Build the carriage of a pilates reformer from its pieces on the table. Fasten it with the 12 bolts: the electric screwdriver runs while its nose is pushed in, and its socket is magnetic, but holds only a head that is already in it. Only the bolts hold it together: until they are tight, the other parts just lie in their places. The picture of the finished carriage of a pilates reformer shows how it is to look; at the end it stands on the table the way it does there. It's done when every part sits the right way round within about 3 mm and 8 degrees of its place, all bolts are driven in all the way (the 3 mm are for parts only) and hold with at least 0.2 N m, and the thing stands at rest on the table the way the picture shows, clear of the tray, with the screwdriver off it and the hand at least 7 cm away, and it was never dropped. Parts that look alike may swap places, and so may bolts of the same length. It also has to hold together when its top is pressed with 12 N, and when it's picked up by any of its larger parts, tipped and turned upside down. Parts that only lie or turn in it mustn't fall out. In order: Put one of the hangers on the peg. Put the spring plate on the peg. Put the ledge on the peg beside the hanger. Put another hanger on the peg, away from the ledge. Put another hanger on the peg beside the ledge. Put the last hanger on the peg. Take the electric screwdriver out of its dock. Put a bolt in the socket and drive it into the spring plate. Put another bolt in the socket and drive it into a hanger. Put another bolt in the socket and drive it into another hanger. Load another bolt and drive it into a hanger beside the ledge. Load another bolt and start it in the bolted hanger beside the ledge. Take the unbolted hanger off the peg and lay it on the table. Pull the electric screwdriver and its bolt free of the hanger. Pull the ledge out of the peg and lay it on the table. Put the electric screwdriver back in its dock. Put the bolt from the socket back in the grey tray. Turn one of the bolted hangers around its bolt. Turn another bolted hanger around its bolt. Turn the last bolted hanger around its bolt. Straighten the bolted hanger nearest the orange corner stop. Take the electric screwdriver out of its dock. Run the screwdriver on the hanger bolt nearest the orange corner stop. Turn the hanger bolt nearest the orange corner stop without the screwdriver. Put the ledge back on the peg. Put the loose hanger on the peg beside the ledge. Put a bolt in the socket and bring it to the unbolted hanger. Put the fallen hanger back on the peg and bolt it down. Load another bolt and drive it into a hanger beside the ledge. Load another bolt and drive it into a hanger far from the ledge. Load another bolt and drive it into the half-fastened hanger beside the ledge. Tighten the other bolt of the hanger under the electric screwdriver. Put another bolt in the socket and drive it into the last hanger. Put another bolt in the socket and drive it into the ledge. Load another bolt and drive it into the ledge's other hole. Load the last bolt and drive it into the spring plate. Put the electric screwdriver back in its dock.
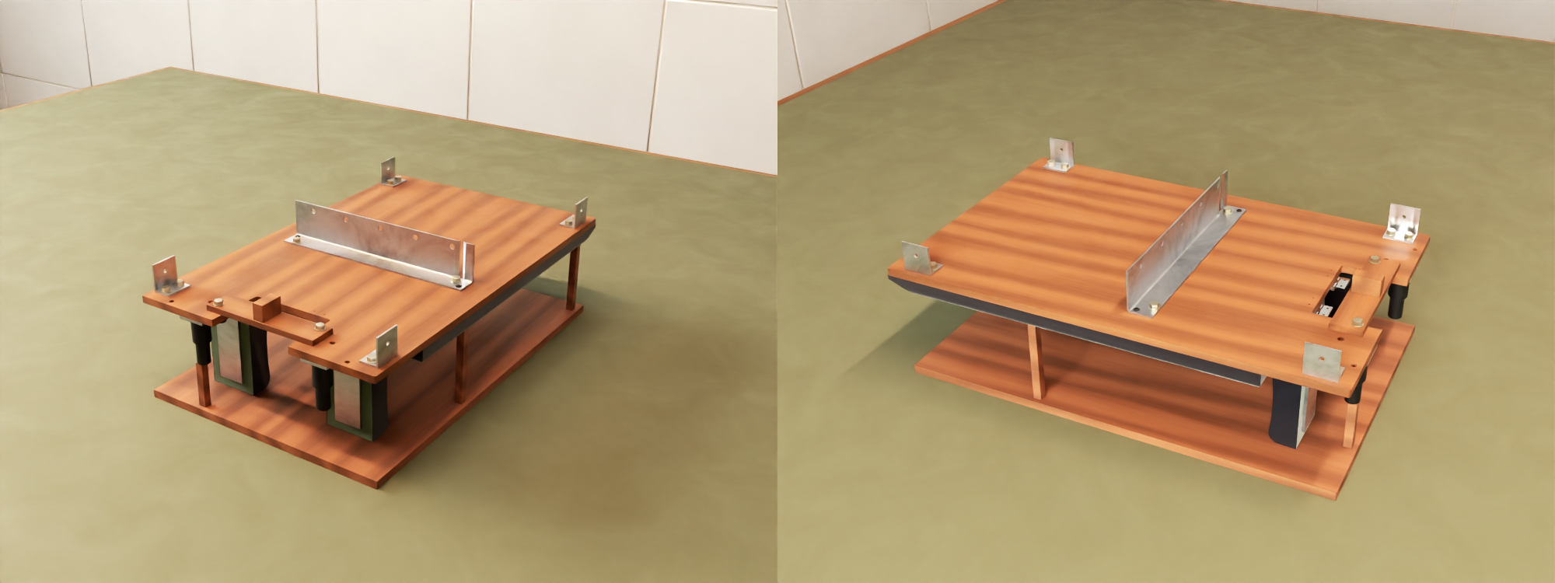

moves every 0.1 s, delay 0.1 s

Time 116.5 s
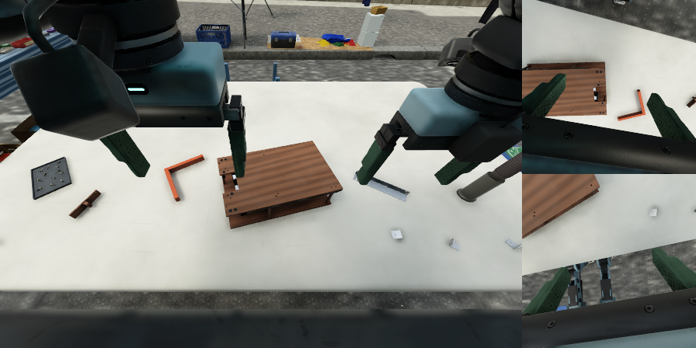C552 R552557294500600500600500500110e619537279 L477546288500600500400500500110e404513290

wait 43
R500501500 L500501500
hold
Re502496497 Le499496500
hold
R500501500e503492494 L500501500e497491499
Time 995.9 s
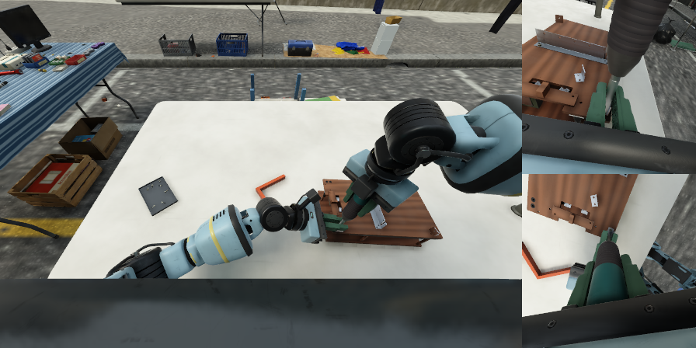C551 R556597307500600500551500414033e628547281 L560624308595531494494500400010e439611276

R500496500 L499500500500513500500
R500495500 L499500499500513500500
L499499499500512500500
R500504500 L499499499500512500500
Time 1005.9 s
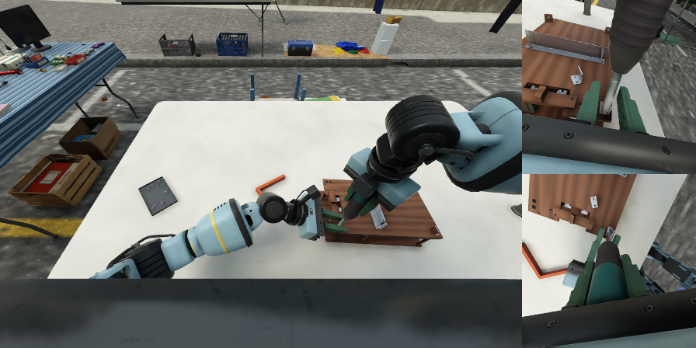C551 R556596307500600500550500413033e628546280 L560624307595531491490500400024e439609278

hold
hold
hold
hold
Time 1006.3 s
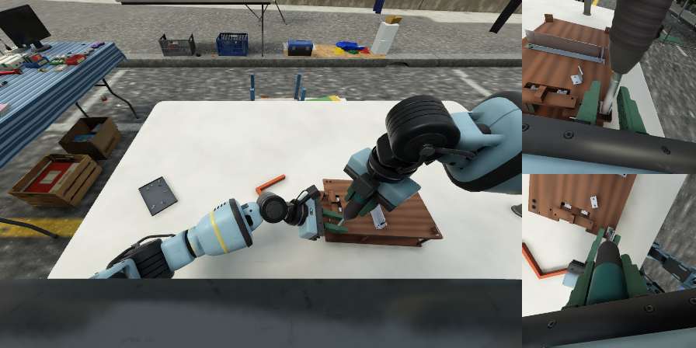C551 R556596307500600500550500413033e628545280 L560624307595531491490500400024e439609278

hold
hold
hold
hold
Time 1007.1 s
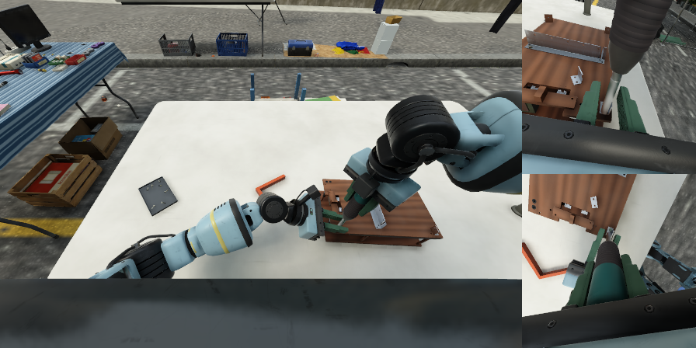C551 R556596307500600500550500413033e628546280 L560624307595531491490500400024e439609278

hold
hold
hold
hold
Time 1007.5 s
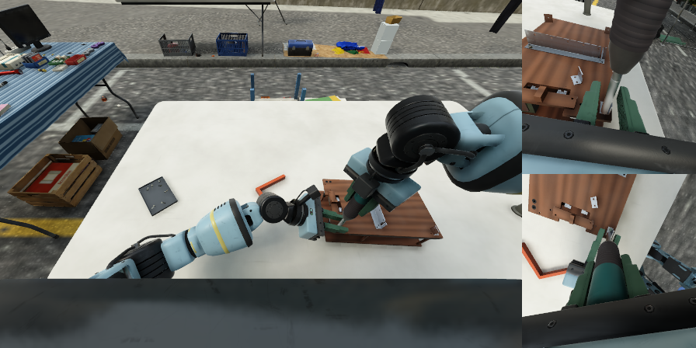C551 R556596307500600500550500413033e628546280 L560623307595531491490500400024e439609278

hold
hold
hold
hold
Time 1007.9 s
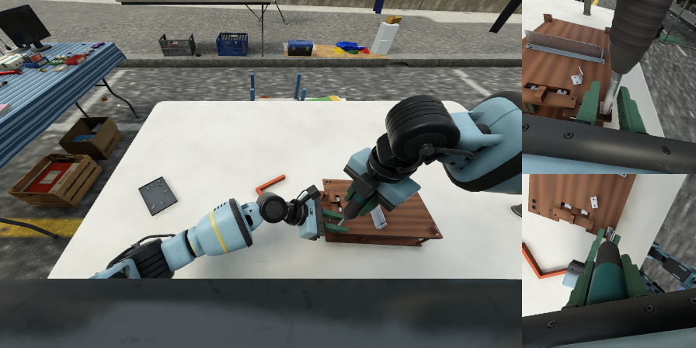C551 R556596307500600500550500413033e628546280 L560624307595531491490500400024e439609278

hold
hold
hold
hold
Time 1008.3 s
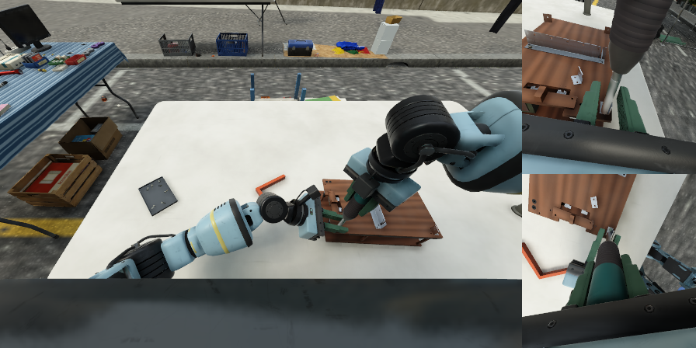C551 R556596307500600500550500413033e628545280 L560624307595531491490500400024e439609278

hold
hold
hold
hold
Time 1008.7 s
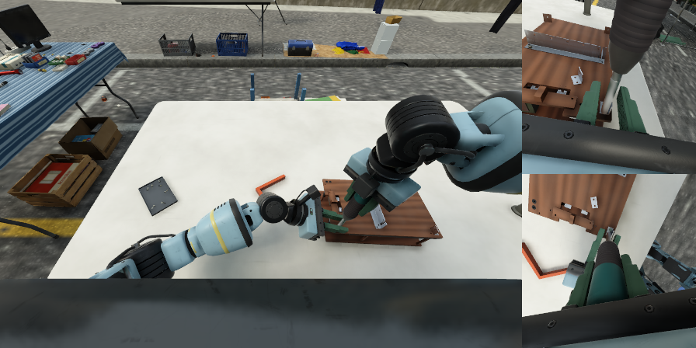C551 R556596307500600500550500413033e628546280 L560624307595531491490500400024e439609278

hold
hold
hold
hold
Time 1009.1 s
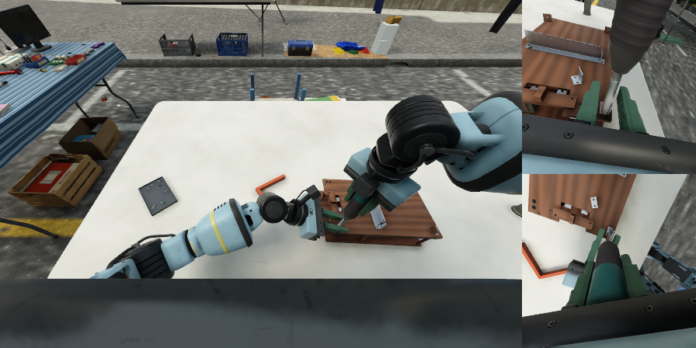C551 R556596307500600500550500413033e628545280 L560623307595531491490500400024e439609278

hold
hold
hold
L496499500
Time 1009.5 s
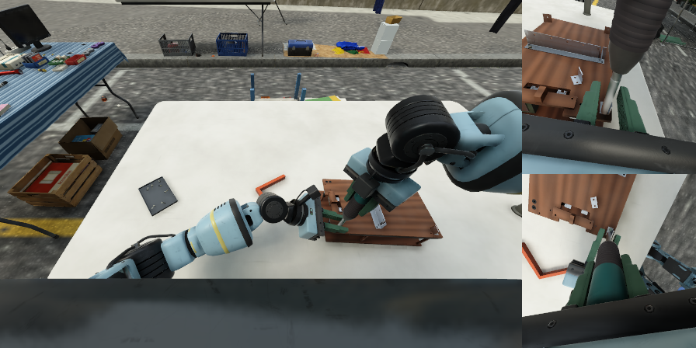C551 R556596307500600500550500413033e628546280 L560623307595531491490500400024e439609278

L491497500
L488496501
L487496501
L488496501
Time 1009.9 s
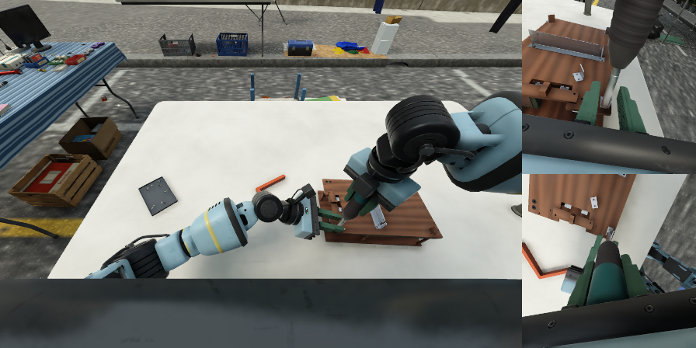C551 R556596307500600500550500413033e628546280 L555622308595531491490500400024e435609278

L488496501
L491496500
hold
hold
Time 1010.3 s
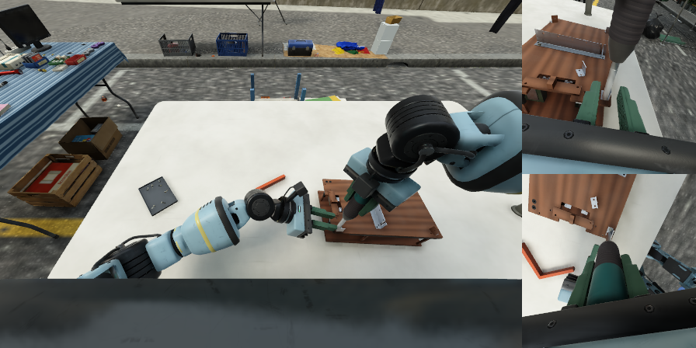C551 R556596307500600500550500413033e628546280 L552621308595531491490500400024e431609278

hold
hold
hold
hold
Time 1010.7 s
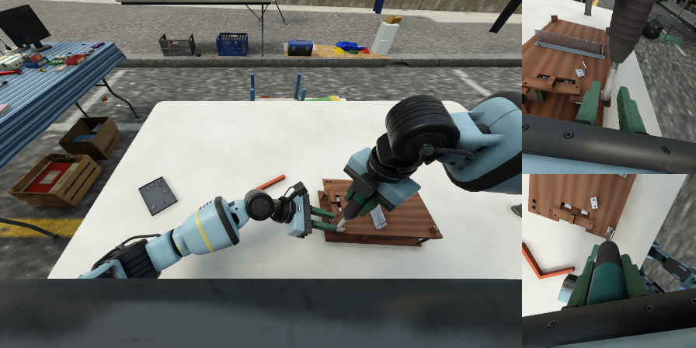C551 R556596307500600500550500413033e628546280 L552621308595531491490500400024e432609278

hold
L500500501500500500476
L500501504500499502500
L500502508500499505500
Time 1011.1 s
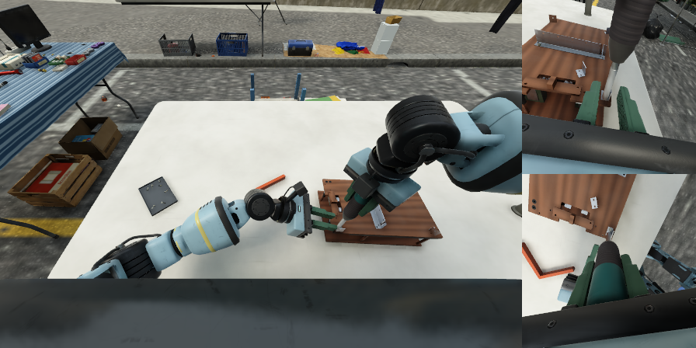C551 R556596307500600500550500413033e628546280 L552621309594533492491500400003e432609278

L500503512500498510500
L500503513501497512500
L500502510501498509500
L500502506500499506500
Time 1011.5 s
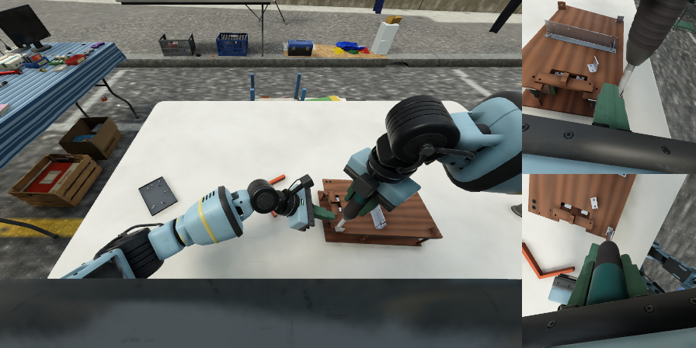C551 R556596307500600500550500413033e628545280 L552622314589546494494500400000e434604284

L500501504
hold
L500499501
hold
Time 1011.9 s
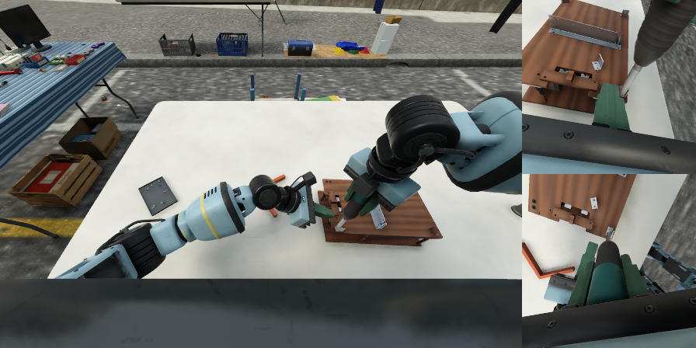C551 R556596307500600500550500413033e628546280 L552622315588547495494500400000e434603285

hold
hold
hold
hold
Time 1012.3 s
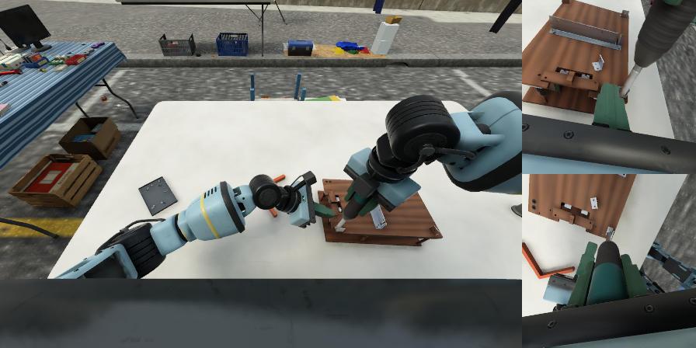C551 R556596307500600500550500413033e628545280 L552622315588547495494500400000e434603285

R500499500501499500500
R500499500501492500500 L503502499
R500499500500486500500 L505503499
R500499500501484500500 L506503499
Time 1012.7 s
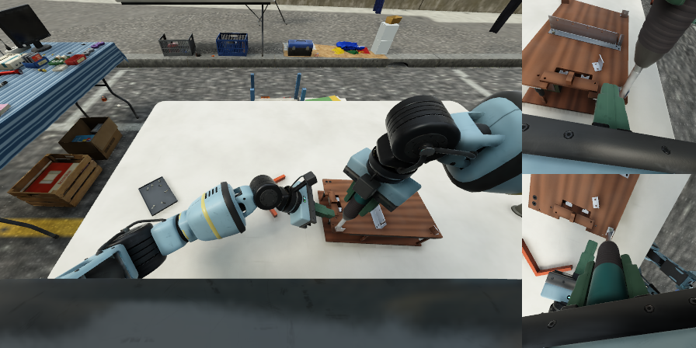C551 R556596307500600500559500419033e628546280 L553623314588547495494500400000e435604285

R500499500501483500500 L505503500
R500499501500483500500 L505503500
R500499501501484500500 L506503500e504498502
R500499500501484500500 L506503500
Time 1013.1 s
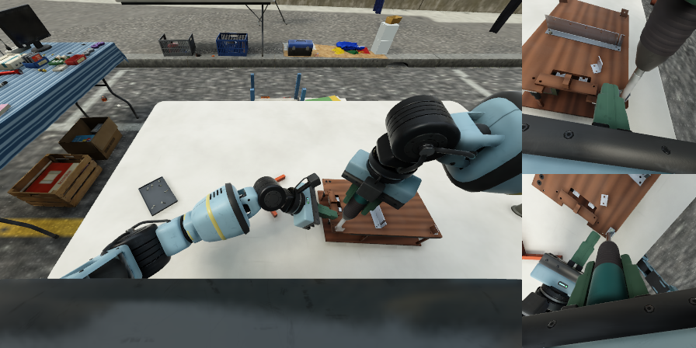C551 R556596307500600500577500436033e628546280 L556624314588547495494500400000e438604285

R499499500501483500500 L505503500
R499499500501483500500 L505504499
R499499500501484500500 L506504499
R500499500501484500500 L506503499
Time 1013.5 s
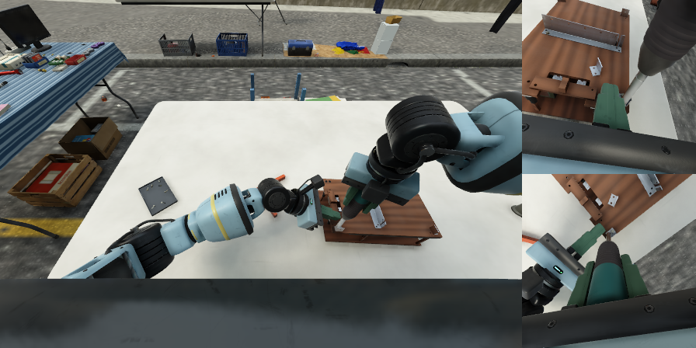C551 R556596307500600500590500457033e628546280 L558626314588547495494500400000e440604285

R500499501500483500500 L506502500
R499499501500483500500 L505503500
R499499500501483500500e500496500 L505504500
R499499500501484500500 L505503500
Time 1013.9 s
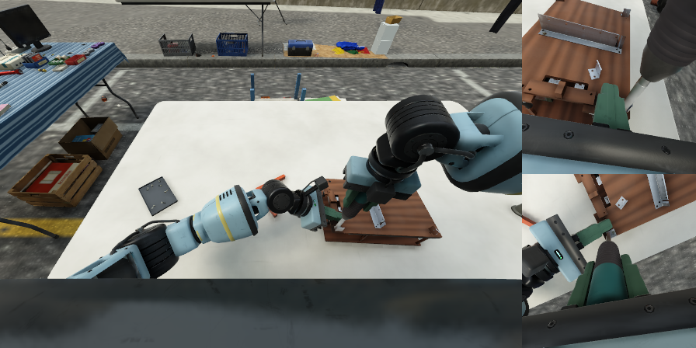C551 R556596307500600500598500481033e628546280 L560627314588547495494500400000e442604284

R499499500501485500500 L505502500
R499499500501491500500 L503502500
hold
hold
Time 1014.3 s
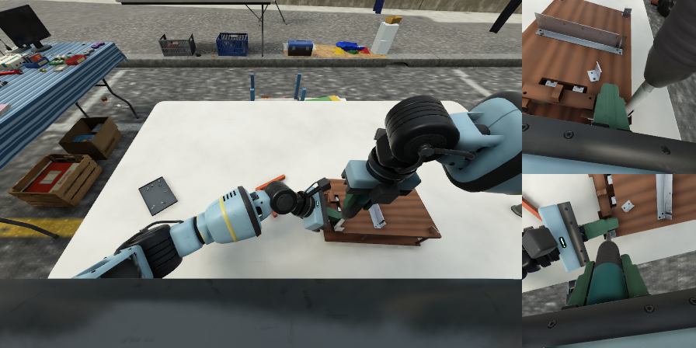C551 R556596307500600500600500495033e628546280 L562628314588547495494499400000e444604284

hold
hold
hold
hold
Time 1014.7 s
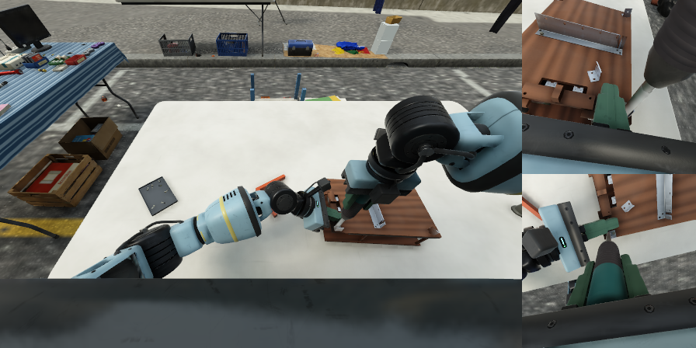C551 R556596307500600500600500495033e628546280 L562628314588547495494500400000e444604284

hold
hold
hold
hold
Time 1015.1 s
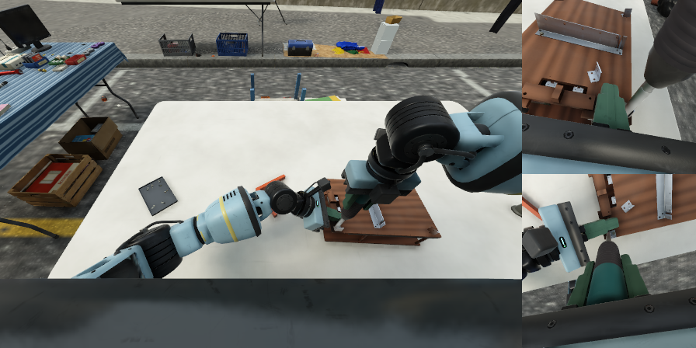C551 R556596307500600500600500495033e628546280 L562628314588547495494500400000e444604284

hold
hold
hold
hold
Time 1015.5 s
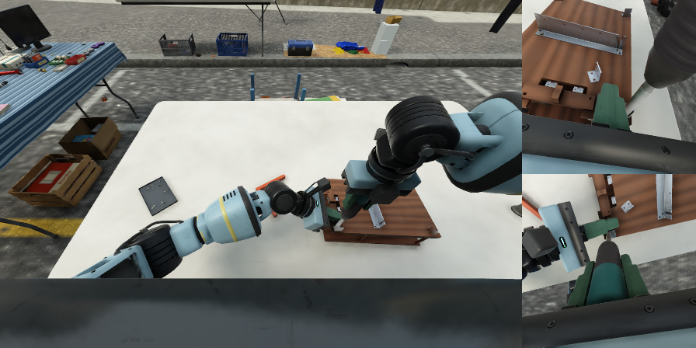C551 R556596307500600500600500495033e628546280 L562628314588547495494500400000e444604284

hold
hold
hold
hold
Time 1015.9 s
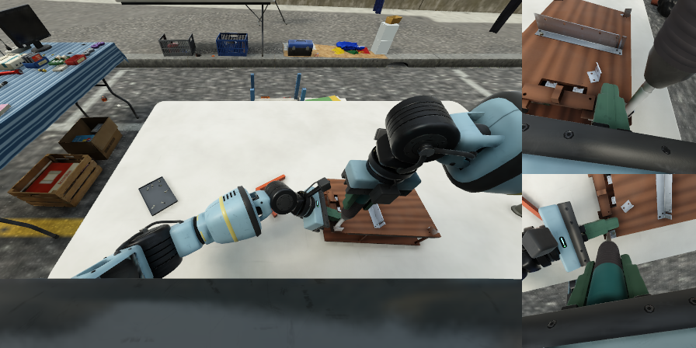C551 R556596307500600500600500495033e628546280 L562628314588547495494500400000e444604284

hold
hold
hold
hold
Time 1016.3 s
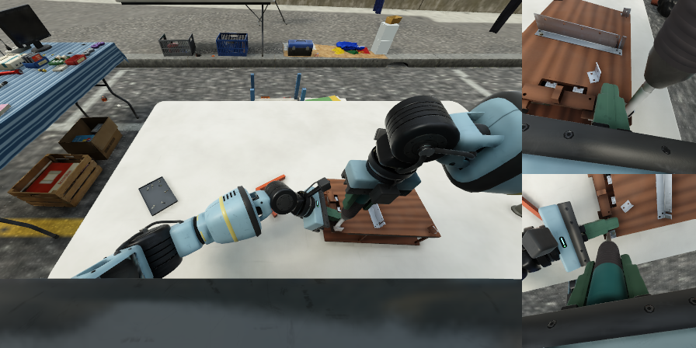C551 R556596307500600500600500495033e628546280 L562628314588547495494500400000e444604284

hold
hold
hold
hold
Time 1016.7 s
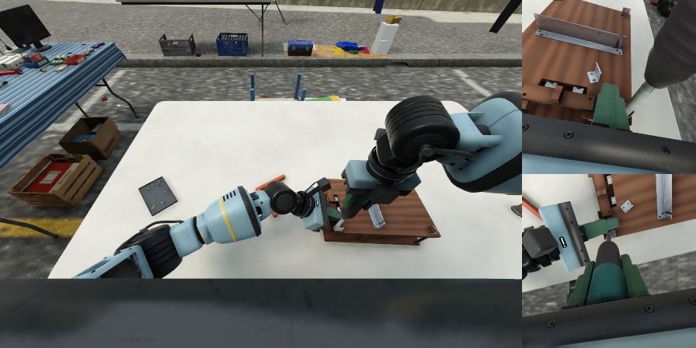C551 R556596307500600500600500495033e628546280 L562628314588547495494500400000e444604284

hold
hold
hold
hold
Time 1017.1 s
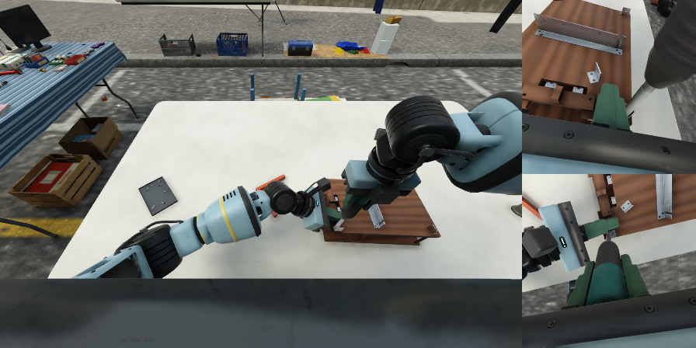C551 R556596307500600500600500495033e628546280 L562628314588547495494500400000e444604284

hold
hold
hold
hold
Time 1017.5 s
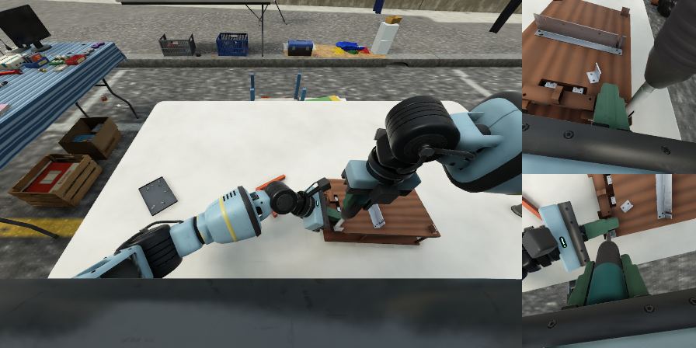C551 R556596307500600500600500495033e628546280 L562628314588547495494500400000e444604284

hold
hold
hold
hold
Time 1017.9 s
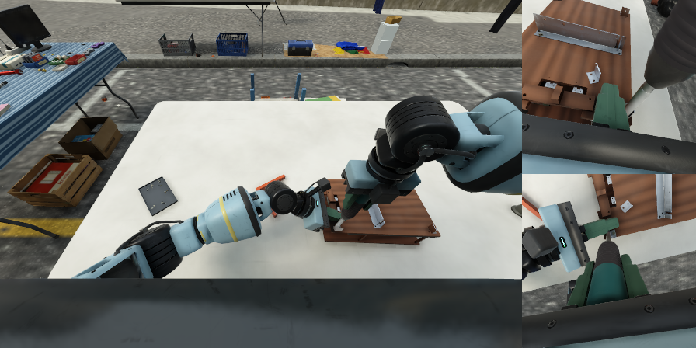C551 R556596307500600500600500495033e628546280 L562628314588547495494500400000e444604284

hold
hold
hold
hold
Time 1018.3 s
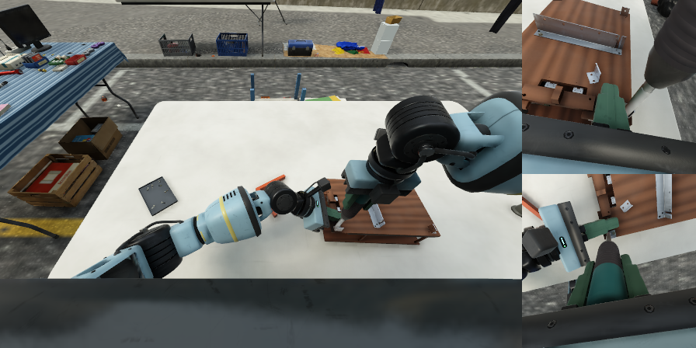C551 R556596307500600500600500495033e628546280 L562628314588547495494500400000e444604284

hold
hold
hold
hold
